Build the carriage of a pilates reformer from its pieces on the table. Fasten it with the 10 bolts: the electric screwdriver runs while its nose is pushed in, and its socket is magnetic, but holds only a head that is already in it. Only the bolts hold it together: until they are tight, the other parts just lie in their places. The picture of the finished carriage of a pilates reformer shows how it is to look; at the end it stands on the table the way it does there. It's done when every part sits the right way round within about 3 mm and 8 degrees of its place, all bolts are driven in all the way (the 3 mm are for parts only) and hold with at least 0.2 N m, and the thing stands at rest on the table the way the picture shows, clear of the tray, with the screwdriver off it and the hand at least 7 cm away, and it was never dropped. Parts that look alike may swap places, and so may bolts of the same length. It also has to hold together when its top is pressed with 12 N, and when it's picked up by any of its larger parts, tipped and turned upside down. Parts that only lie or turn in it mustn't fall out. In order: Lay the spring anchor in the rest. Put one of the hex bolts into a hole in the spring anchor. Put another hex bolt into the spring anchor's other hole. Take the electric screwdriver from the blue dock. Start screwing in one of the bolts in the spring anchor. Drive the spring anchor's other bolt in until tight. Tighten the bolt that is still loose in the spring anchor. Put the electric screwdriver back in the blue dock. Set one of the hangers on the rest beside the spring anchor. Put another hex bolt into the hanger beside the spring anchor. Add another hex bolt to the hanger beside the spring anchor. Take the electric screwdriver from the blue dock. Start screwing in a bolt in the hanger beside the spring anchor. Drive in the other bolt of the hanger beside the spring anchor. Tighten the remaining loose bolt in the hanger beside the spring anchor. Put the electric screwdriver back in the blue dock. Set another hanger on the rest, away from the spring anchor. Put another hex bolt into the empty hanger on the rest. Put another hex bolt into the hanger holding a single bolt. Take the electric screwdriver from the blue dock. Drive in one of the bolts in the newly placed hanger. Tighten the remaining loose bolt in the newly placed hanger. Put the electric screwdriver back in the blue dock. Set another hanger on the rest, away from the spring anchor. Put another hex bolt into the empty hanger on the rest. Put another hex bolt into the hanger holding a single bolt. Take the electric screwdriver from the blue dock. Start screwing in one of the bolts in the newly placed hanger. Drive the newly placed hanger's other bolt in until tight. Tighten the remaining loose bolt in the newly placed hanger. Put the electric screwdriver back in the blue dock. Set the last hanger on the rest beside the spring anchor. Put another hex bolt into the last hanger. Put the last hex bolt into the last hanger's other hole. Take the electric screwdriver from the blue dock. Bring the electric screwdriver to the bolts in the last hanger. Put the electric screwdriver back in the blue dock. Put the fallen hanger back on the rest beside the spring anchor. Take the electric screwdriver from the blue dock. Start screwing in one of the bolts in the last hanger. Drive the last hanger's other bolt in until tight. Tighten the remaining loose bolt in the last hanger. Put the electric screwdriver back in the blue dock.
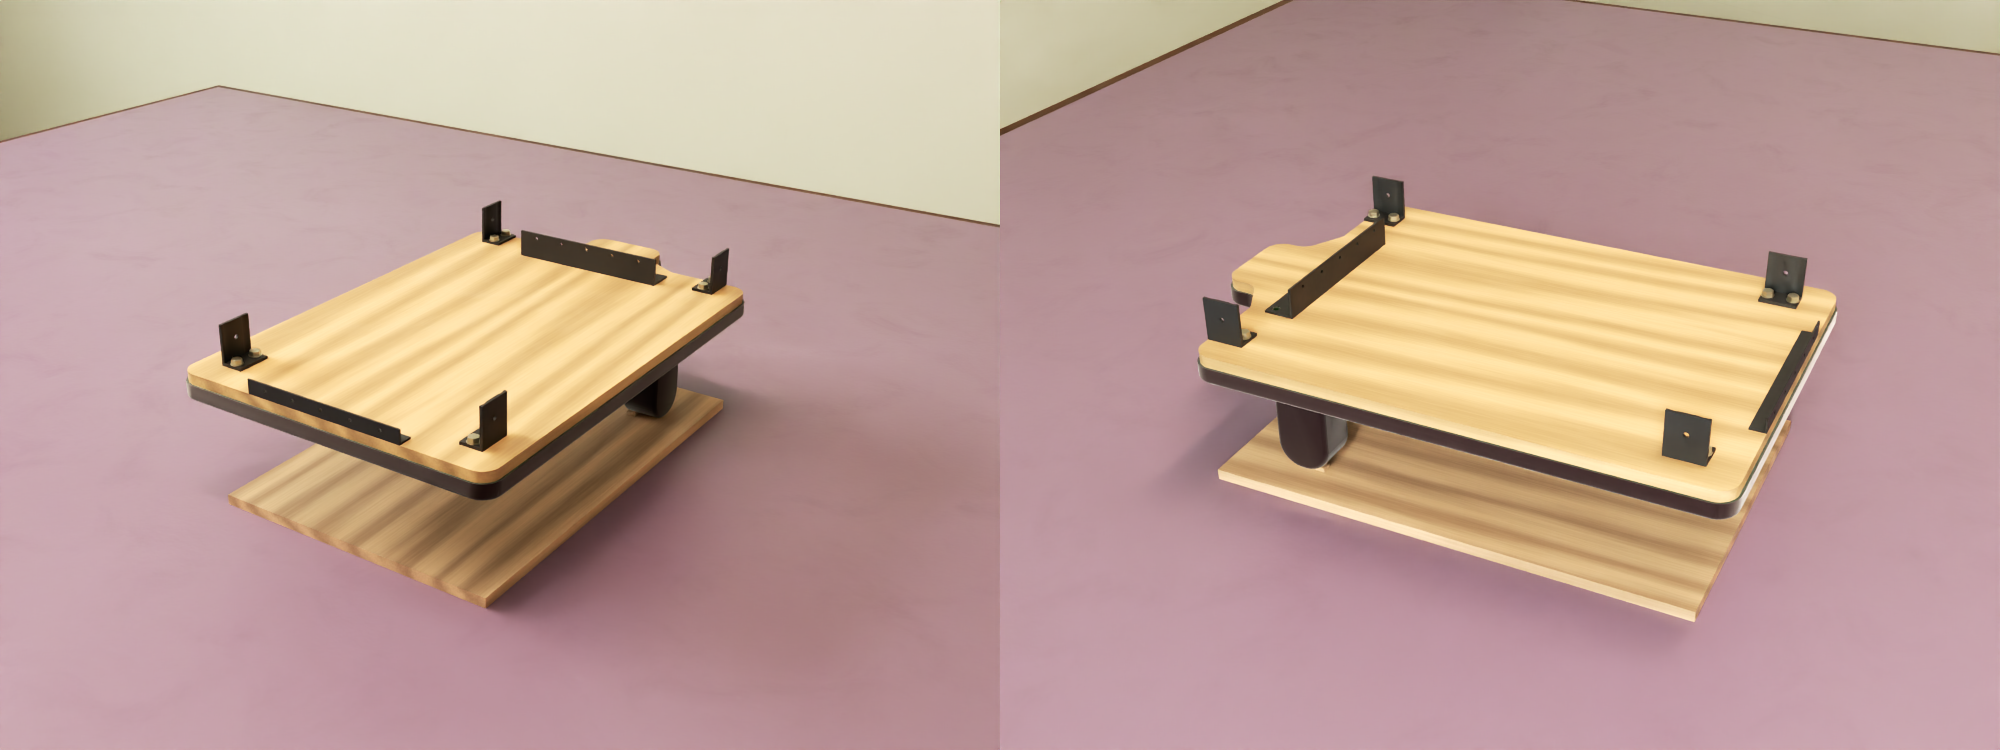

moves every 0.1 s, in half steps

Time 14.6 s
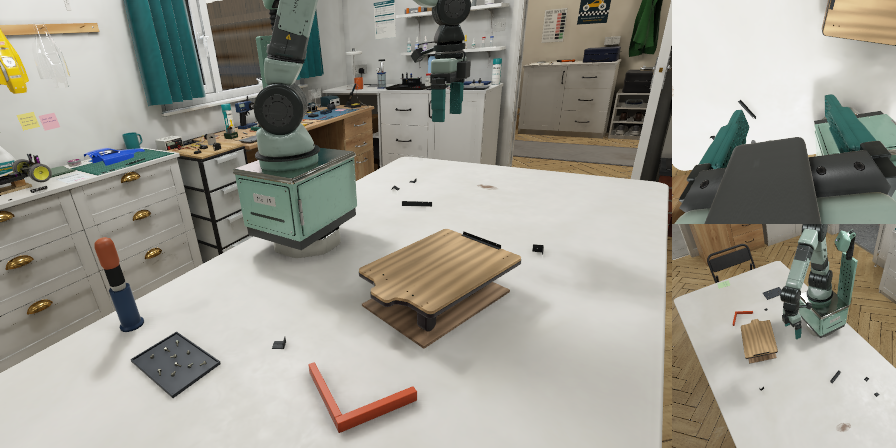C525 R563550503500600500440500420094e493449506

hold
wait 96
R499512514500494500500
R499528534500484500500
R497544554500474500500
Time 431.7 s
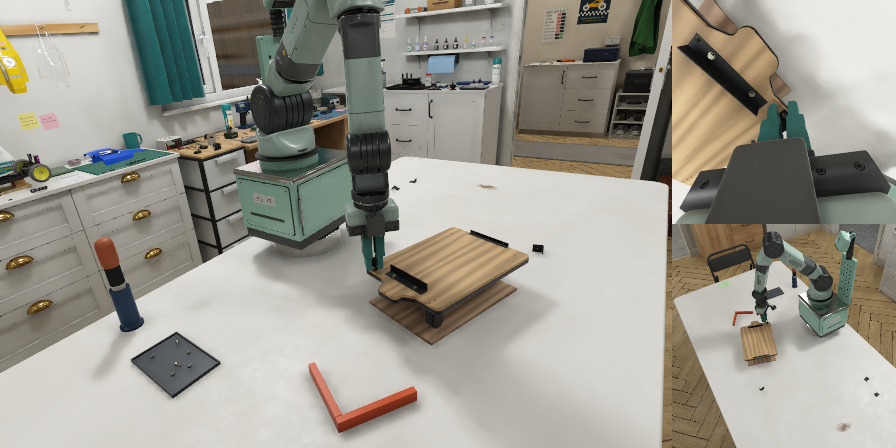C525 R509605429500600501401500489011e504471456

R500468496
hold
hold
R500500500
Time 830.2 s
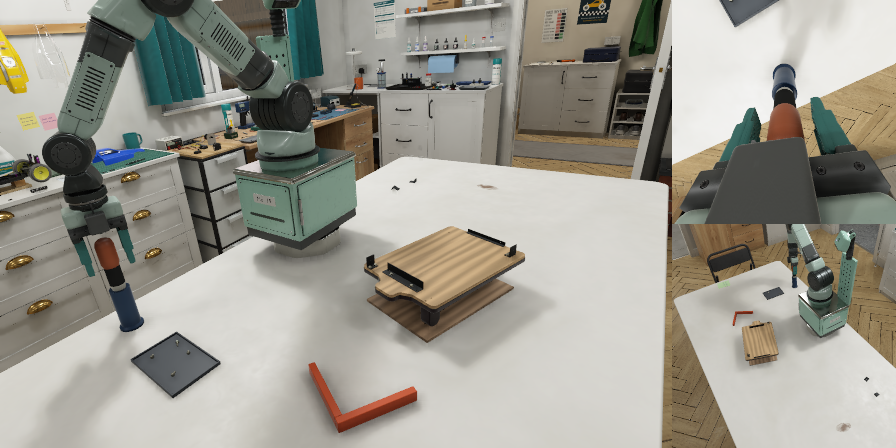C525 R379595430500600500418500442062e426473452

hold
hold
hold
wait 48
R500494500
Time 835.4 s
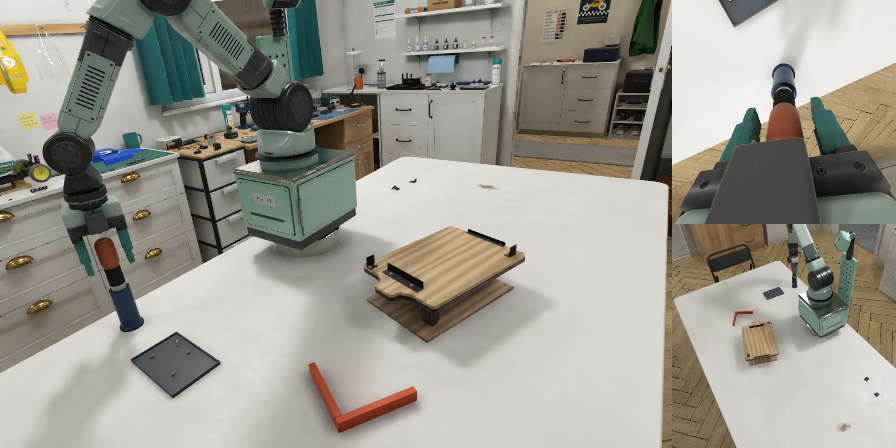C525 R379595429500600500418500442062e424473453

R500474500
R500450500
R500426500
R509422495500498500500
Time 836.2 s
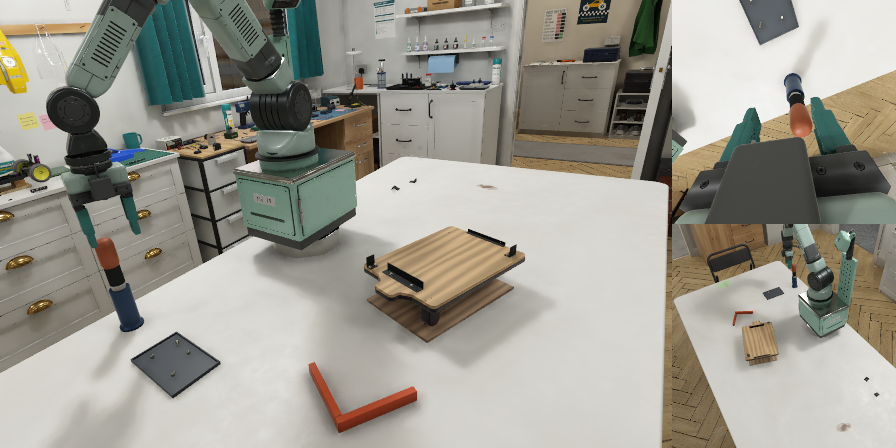C525 R393577422500600500423500436062e437462459

R605496456500484500500
R606498462500484500500
R610502468500482500500
R611504474500482500500
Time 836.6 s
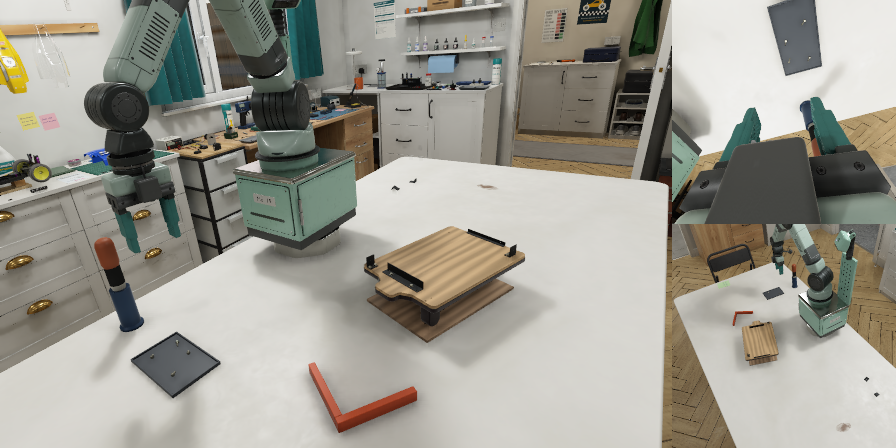C525 R412577415500600500430500429062e449459458

R608504480500482498500
R608504484500482498500
R608506486500484500500
R610508486500484500500
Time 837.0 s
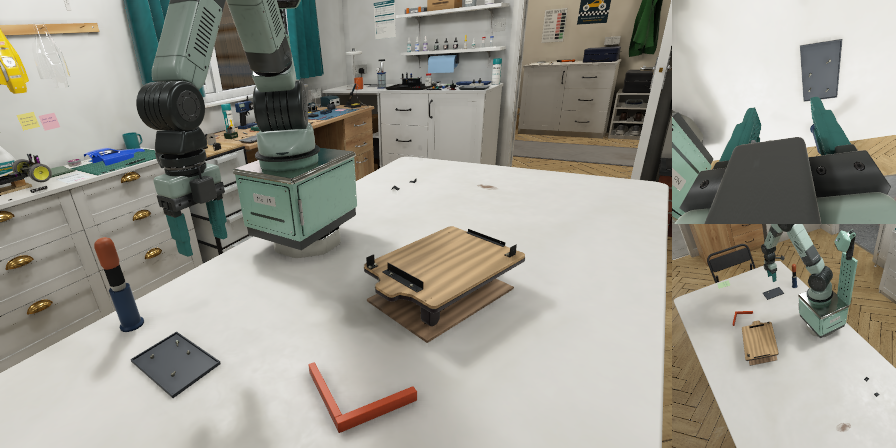C525 R438578411500600500441500419062e458458459

R615508493500482500500
R612508503500482500500
R614508509500480498500
R611508515500480498500
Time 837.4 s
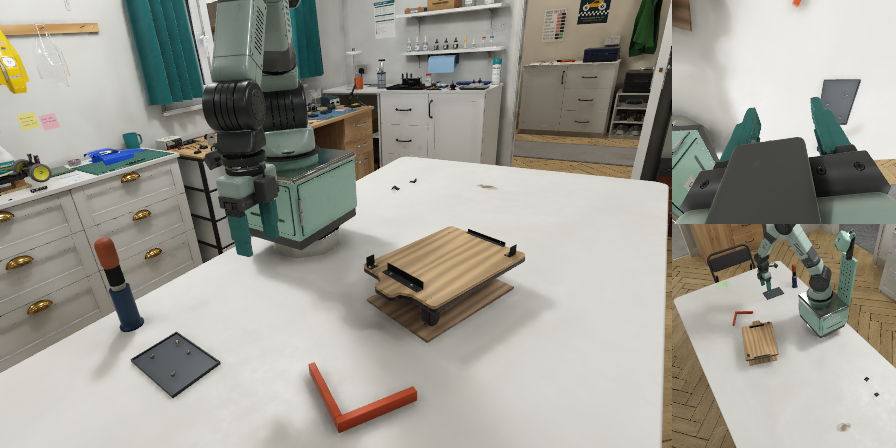C525 R462580411500600500452500412062e468457460

R609508518500480500500
R606508522500482500500
R606508528500482498500e551500515
R601510534500480498500
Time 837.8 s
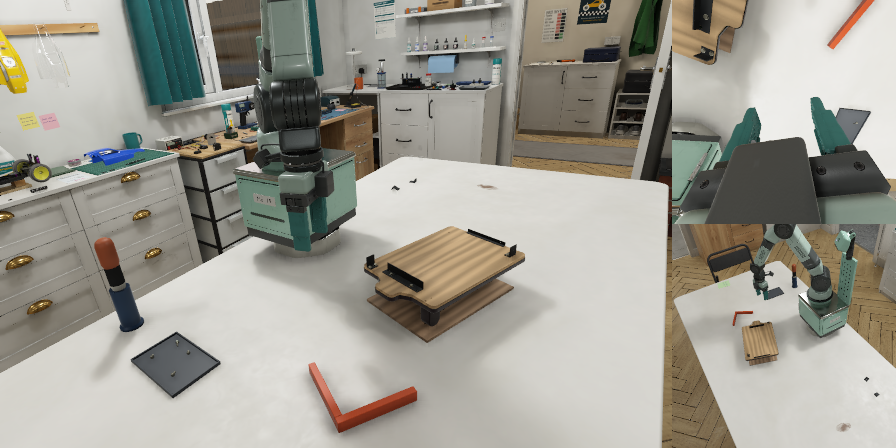C525 R484582416500600500465500406062e479457463

R601512538500480500500
R600512542500480500500
R596512547500480500500
R596512551500480500500
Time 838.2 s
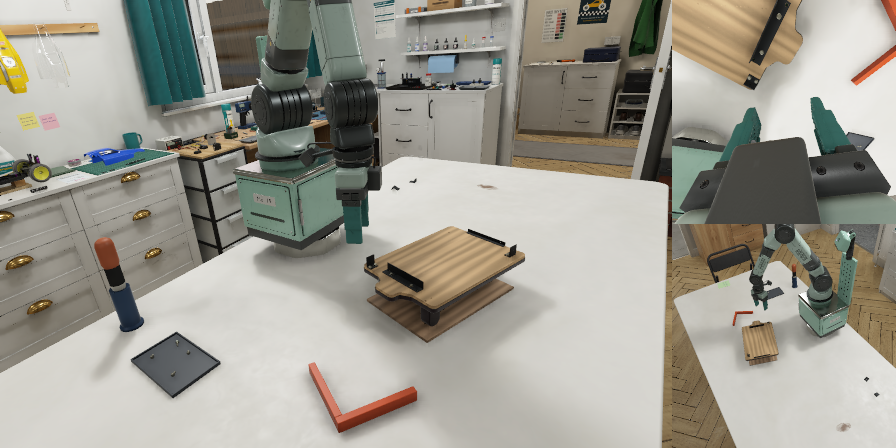C525 R505585425500600500479500402062e489457466

R595512555500480500500
R593512561500480498500
R590512567500482498500
R585512572500482500500
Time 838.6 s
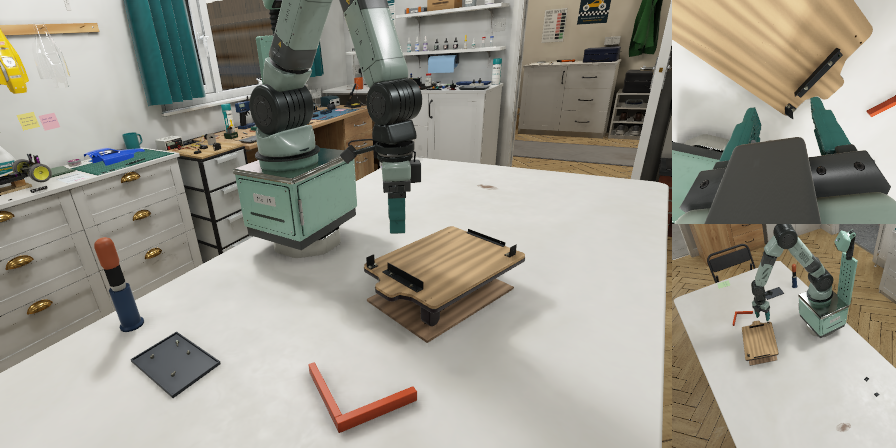C525 R522587435500600500491500400062e498458471

R585512576500480500500
R581514580502480500500
R575512581502480498500
R570512587500480498500
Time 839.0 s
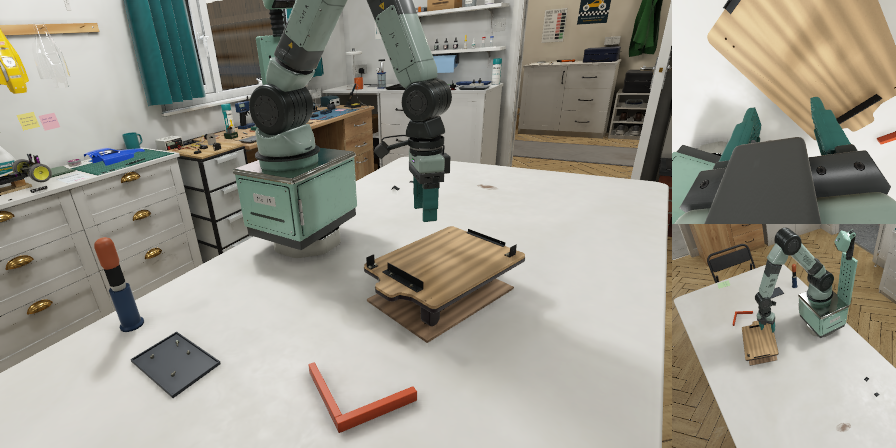C525 R541590454500600500507500400062e508460479

R566510587500482500500
R564512590500482500500
R559512592500482500500
R554512592500482498500
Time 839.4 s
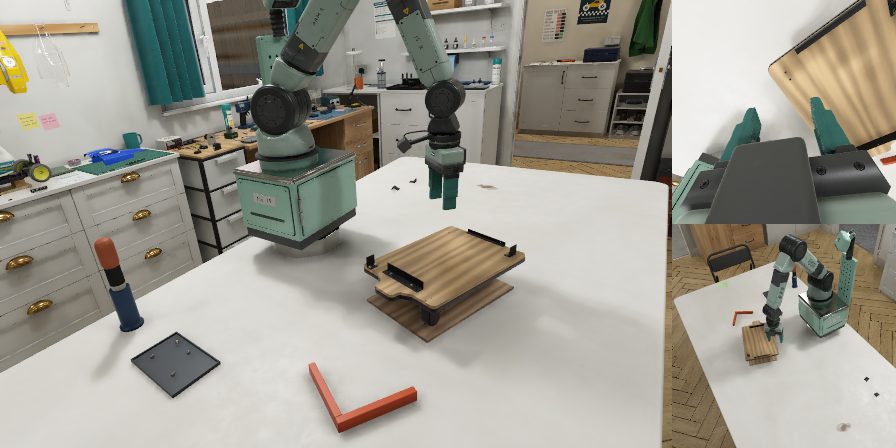C525 R554592473500600500520500402062e516463488

R549512593500482498500
R545512599500482500500
R540512604502482500500e528516563
R534514606502482500500
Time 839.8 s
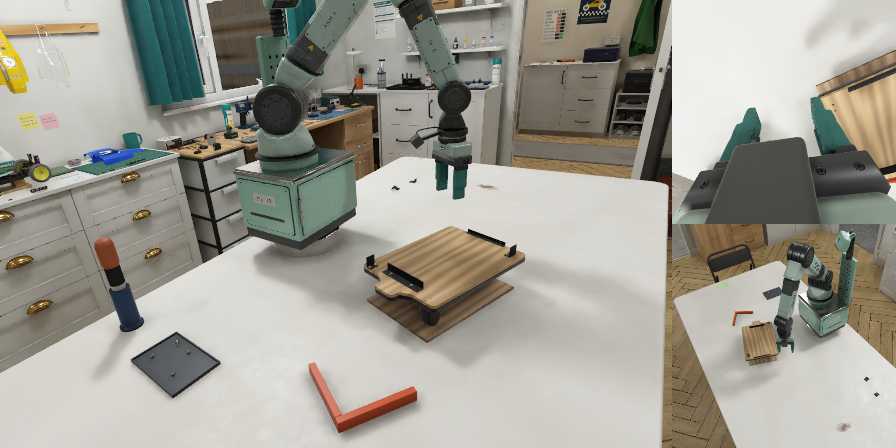C525 R563595492500600500532500405062e523466500

R528512605500482500500
R524510609500482500500
R520510608500484498500
R514512606500484500500
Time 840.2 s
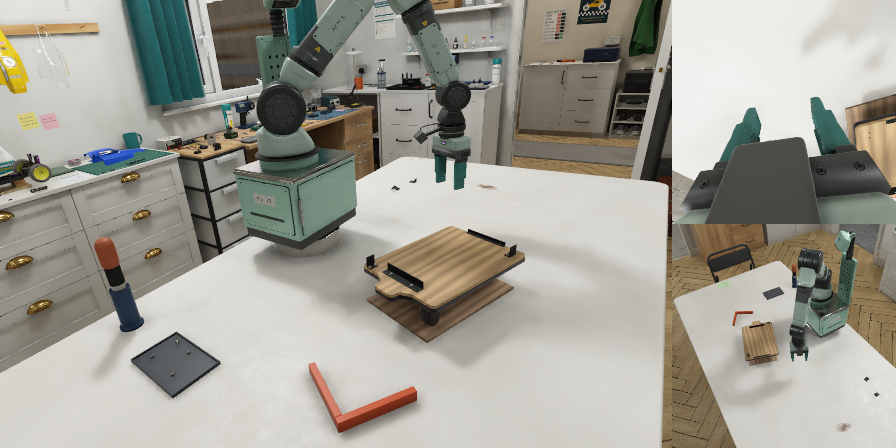C525 R569597514500600500543500410062e526468513

R510514607500484500500
R506512609502484500500
R500512604502484500500
R497512610500482500500
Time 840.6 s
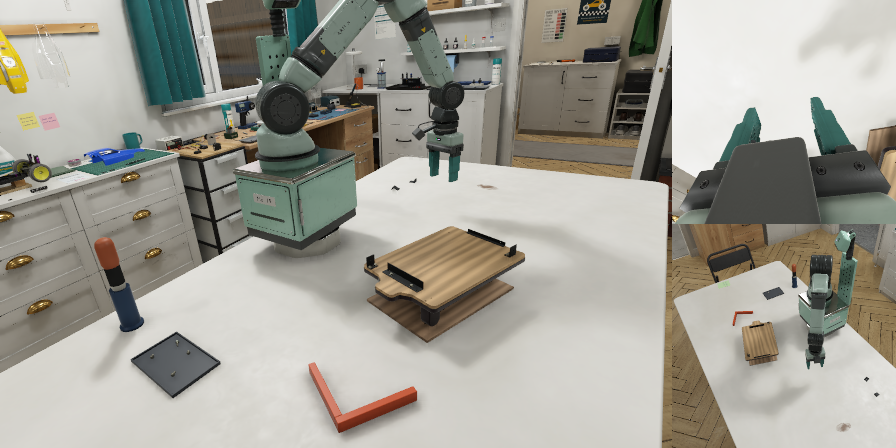C525 R570600539500600500555500417062e527472526

R490514608500484500500
R486512607500486498500
R482512607500486498500
R478512608502484500500
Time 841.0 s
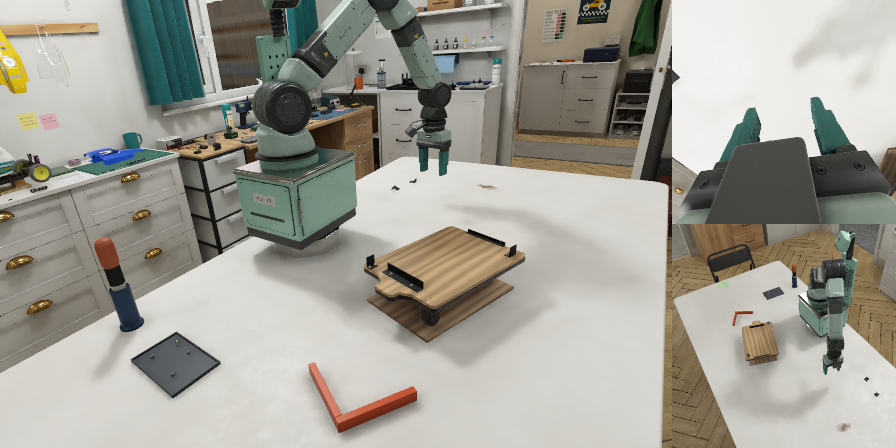C525 R568602559500600500563500422062e526476540

R472512606502484500500
R470510606500486500500
R466510605500486500500
R462512605500486500500
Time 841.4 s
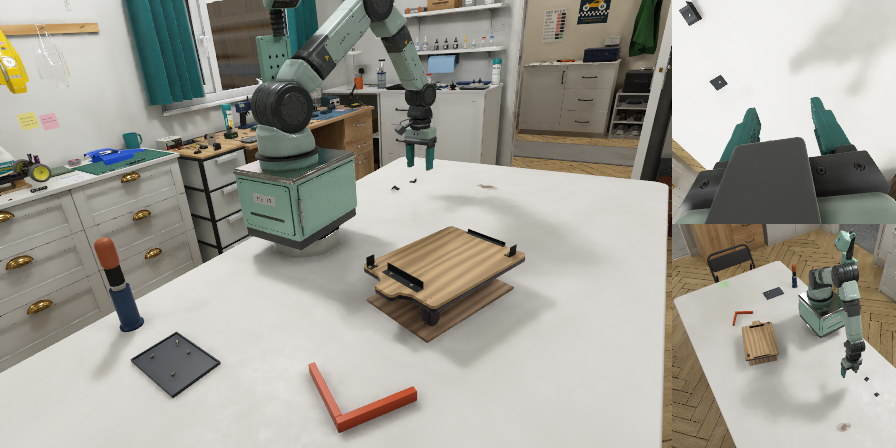C525 R561605584500600500572500431062e522481552

R456512602500486500500
R452510598500486500500
R454510586502488500500
R457510572502490500500
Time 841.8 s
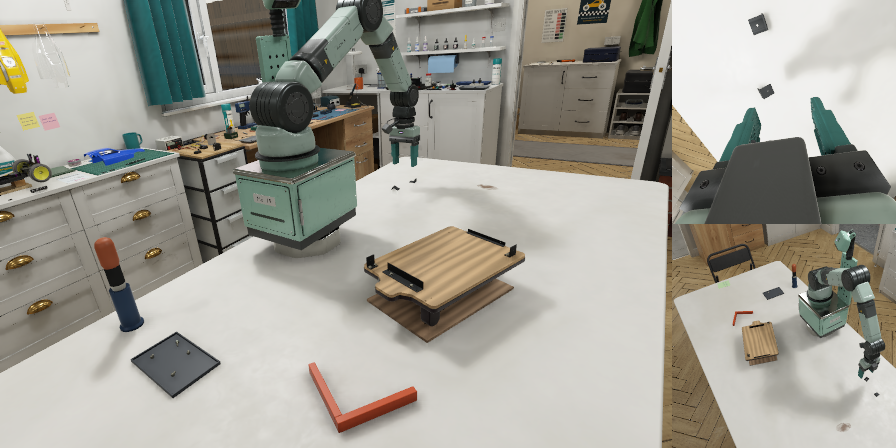C525 R552607604500600500578500438062e517486563

R467512551500492500500
R476510536
R491506515
hold
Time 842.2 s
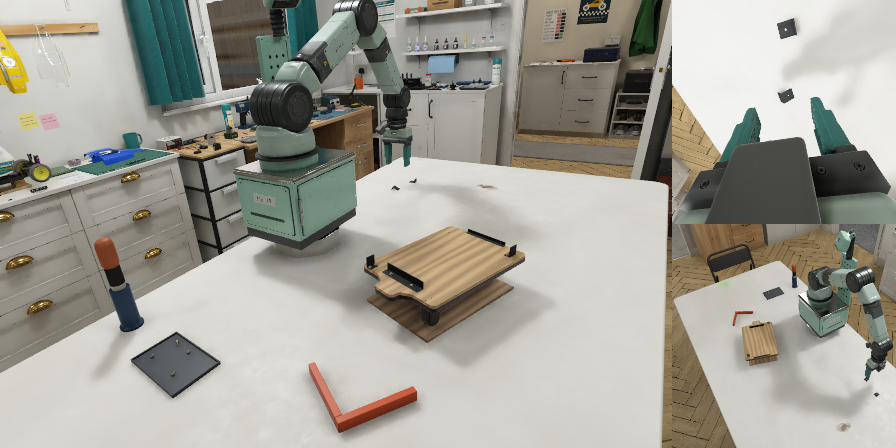C525 R548609610500600500580500440062e514489568

hold
hold
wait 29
R500502500502496498500
R500504500504486496500
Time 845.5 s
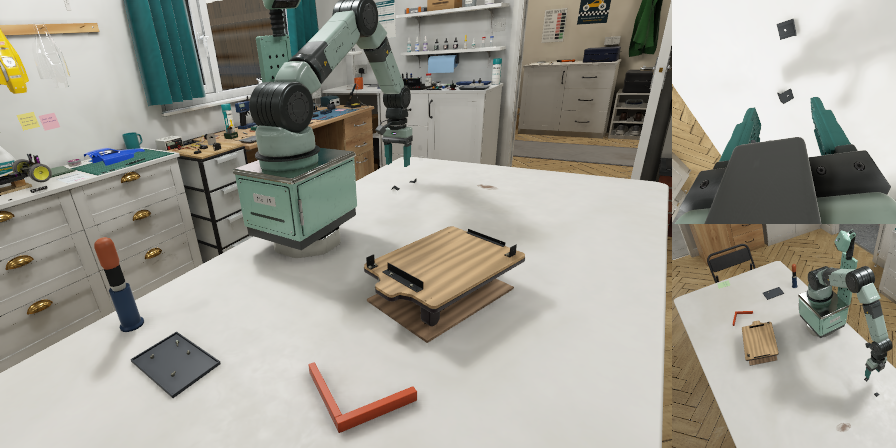C525 R548609610500600500580500440062e514489568

R498506500506476497500
R496508498509470495500
R496510498511466495500
R498512496513464495500
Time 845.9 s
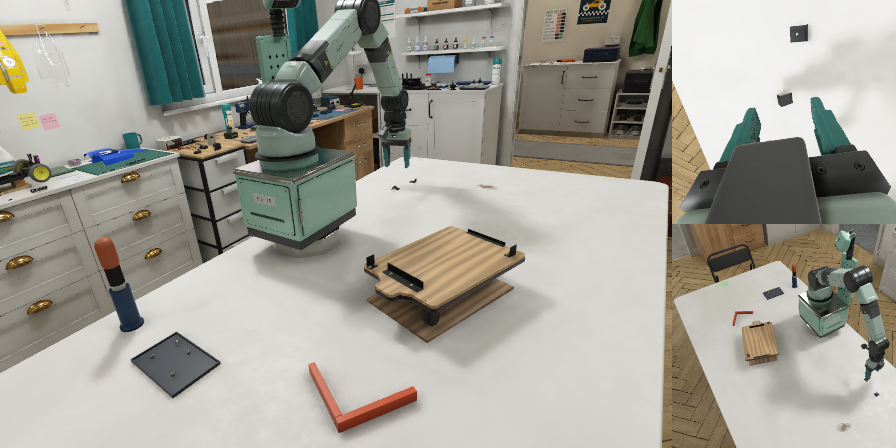C525 R547611610503600507591500458062e516488565

R498510496513464495500
R498508496512464497500
R498508498512466497500
R498510496512466499500
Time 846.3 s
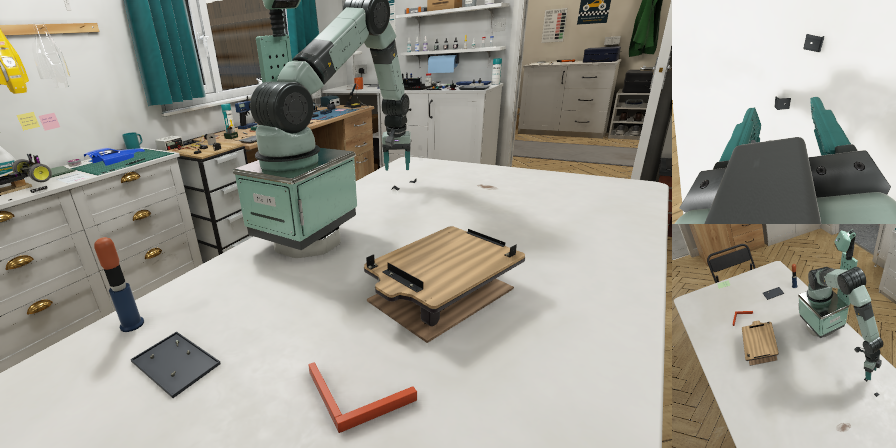C525 R547613609503599516599500483062e522488559

R498512496512464499470
R496512496512464499500
R496512496512464501500
R496512498512464503500
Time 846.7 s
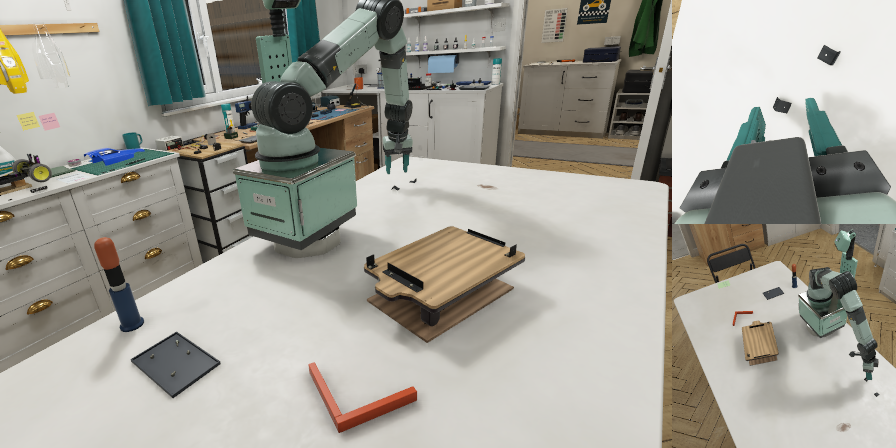C525 R546615609499597524600500506051e530491551

R498512496512466503500
R498510498512466503500
R498510496510464503500
R498510498508464503500
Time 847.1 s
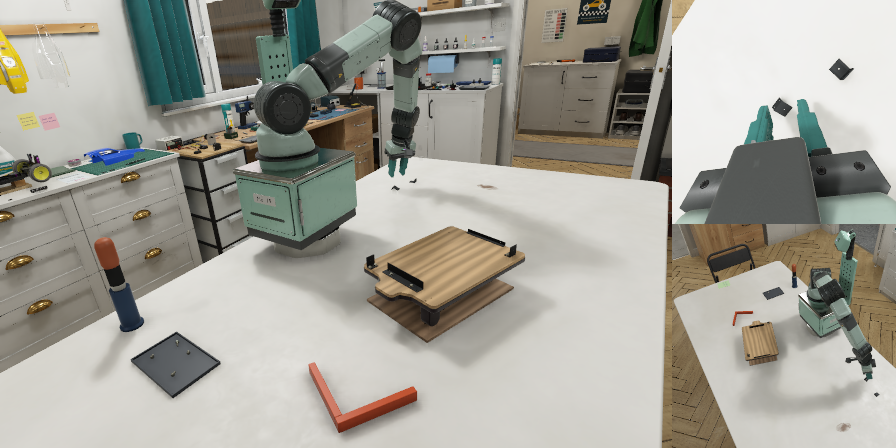C525 R546617608489595531594500534032e540497542

R498512496504462502500e526532476
R498512498502464500500
R496514498500464500500
R498514498500464500500
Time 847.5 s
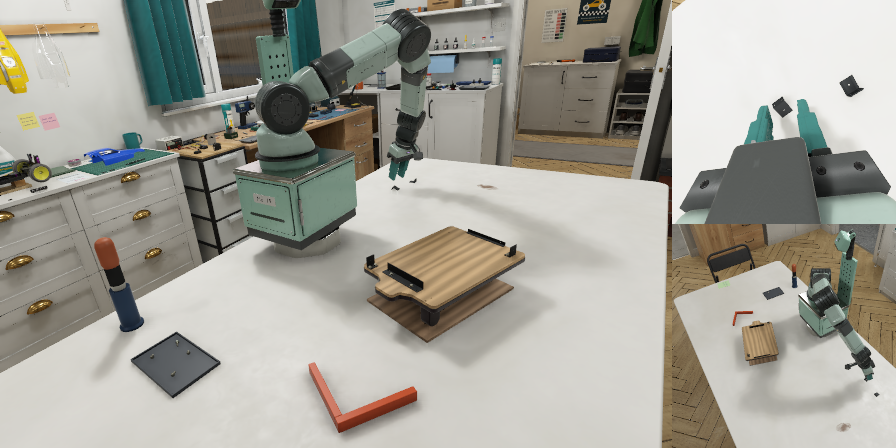C525 R545620607480594528581500558032e544504538

R498514496500462500500
R498514496500462500500
R498514498500464500500
R498516498500468500500
